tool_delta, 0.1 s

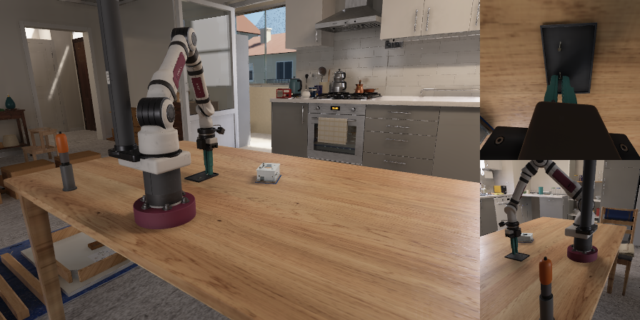R -133 353 1208, 1 100 0, -71 0 71, 6. Camera 372, -1 25 97, 100 3 0

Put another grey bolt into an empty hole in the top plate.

R498498483501500501494
